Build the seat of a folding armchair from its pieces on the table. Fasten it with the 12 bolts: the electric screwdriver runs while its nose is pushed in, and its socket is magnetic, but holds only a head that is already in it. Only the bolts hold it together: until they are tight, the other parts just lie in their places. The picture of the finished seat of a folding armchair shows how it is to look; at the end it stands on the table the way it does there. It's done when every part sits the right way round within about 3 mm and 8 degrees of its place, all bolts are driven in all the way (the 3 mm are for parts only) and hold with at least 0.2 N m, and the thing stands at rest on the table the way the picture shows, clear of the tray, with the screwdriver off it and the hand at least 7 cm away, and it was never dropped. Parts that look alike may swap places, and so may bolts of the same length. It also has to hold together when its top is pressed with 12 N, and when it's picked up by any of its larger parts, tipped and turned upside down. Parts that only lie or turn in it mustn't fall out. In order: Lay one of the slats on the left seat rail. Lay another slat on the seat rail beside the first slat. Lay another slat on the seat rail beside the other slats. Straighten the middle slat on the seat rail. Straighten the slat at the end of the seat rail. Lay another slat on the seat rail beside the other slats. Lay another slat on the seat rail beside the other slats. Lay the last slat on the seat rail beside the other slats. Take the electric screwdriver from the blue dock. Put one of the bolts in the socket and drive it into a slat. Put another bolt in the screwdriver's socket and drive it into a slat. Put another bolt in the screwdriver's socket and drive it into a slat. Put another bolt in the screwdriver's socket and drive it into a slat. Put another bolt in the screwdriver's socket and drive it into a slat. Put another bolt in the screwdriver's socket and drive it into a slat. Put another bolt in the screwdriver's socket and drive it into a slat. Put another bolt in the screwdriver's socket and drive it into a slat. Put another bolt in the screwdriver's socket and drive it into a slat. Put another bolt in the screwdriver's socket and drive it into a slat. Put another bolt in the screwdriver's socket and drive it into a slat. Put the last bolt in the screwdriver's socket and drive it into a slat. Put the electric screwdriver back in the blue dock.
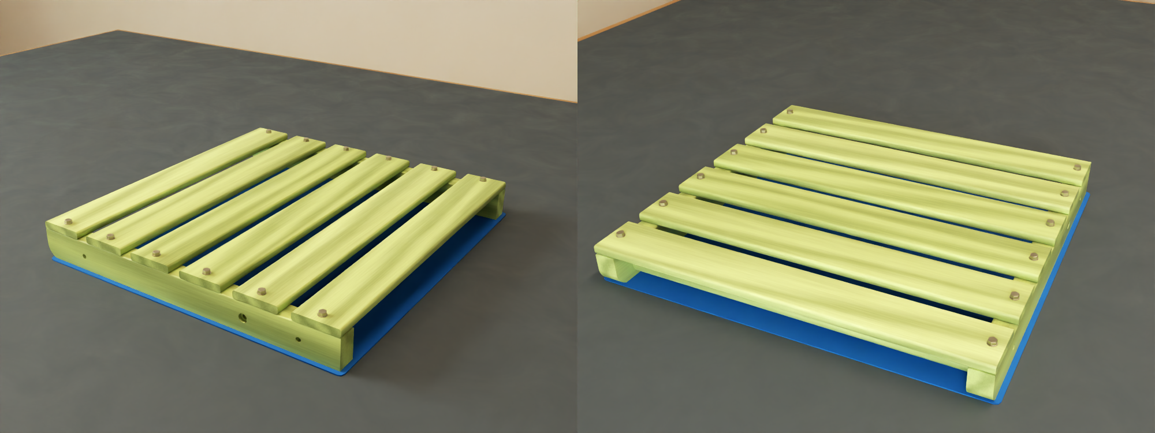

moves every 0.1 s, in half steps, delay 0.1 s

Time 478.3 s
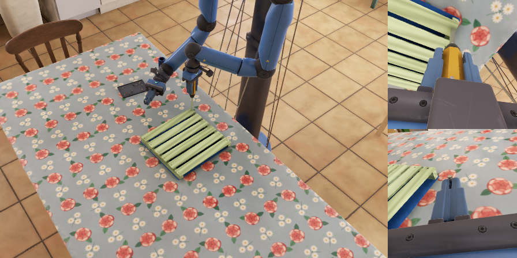C547 R447829597461518410408500540002e519760670 L504809599500600500559500581029e581760583

hold
hold
hold
hold
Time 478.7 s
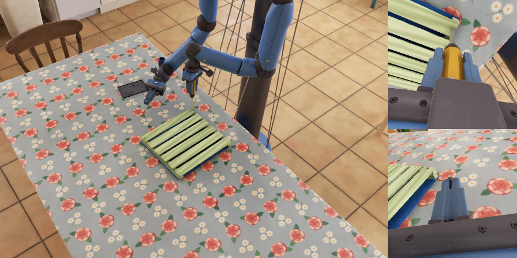C547 R447829597461518410408500540002e519760670 L504809599500600500559500581029e581760583

L501502498
L501486498
L496470499
L476460499
L454458498
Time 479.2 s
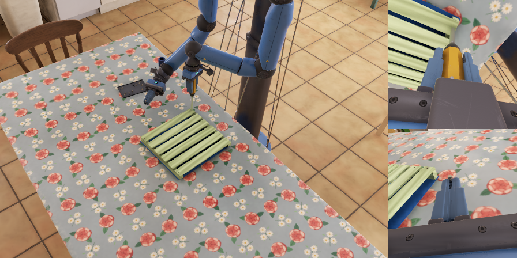C547 R447829597461518410408500540002e519760670 L503805598500600500559500580029e578760583

L430464497
L413468500
L407468498
L408468496
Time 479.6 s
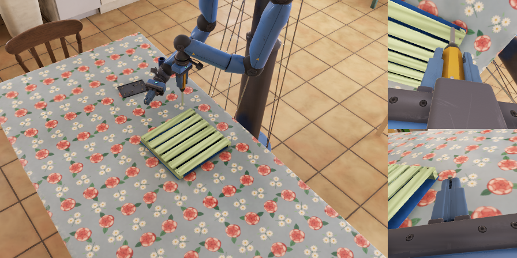C547 R447829597461518410408500540002e519760670 L486798598500600500560500580029e560757586

L408468493
L410468493
L408470496
L406472499
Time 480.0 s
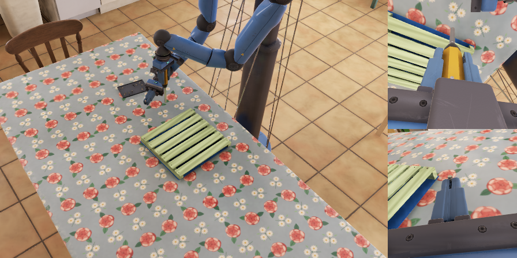C547 R447829597461518410408500540002e519760670 L466791596500600500559500580029e540749588

L413474500
L427478498
L454490498
L480500500
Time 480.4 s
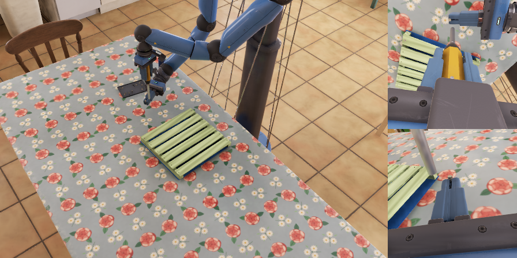C547 R447829597461518410408500540002e519760670 L448787596500600500559500580029e526740588

L494504498
L498502499
L497500500
hold
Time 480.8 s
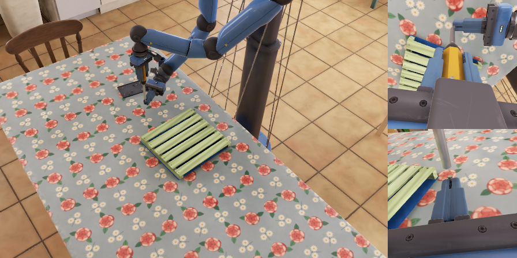C547 R447829597461518410408500540002e519760670 L446788596500600500559500580029e525739588

hold
hold
hold
hold
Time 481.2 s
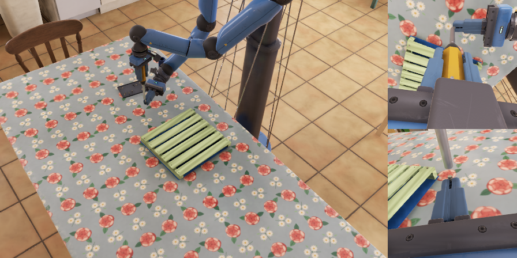C547 R447829597461518410408500540002e519760670 L446788596500600500559500580029e525739588

hold
hold
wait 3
L503502502
L502508504
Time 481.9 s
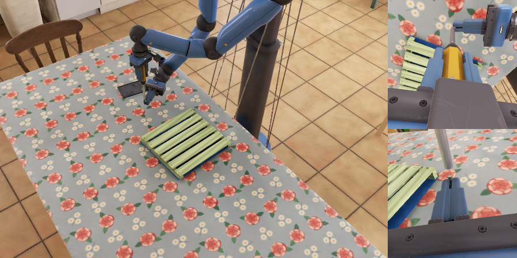C547 R447829597461518410408500540002e519760670 L446788596500600500559500580029e525739588

L502510504
L502506501
L502504501
L501502498
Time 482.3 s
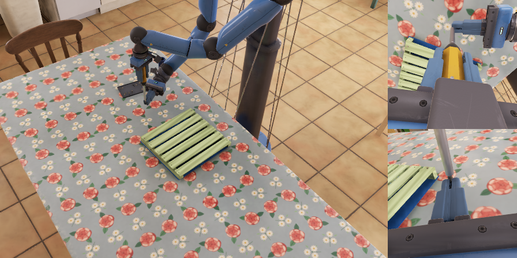C547 R447829597461518410408500540002e519760670 L446790597500600500559500580029e525739589

L501502498
hold
L502500501500488500500
L503500502500472500500
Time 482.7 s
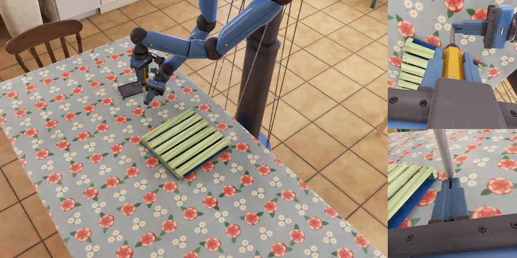C547 R447829597461518410408500540002e519760670 L446791596500600500558500581029e525739588

L500500503500466500500
L497500500500464500500
L497500498500464500500
L501500496500464500500
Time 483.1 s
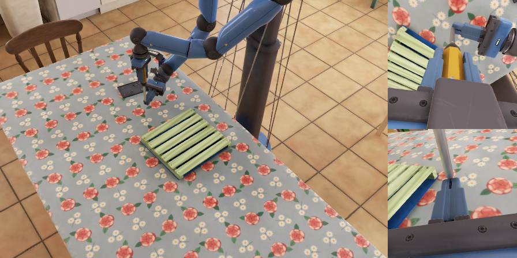C547 R447829597461518410408500540002e519760670 L446791597501600500535500594029e525739589

L502500497499464502500
L506500499499464502500
R502496501 L502500501500464500500
L500500503500464500500
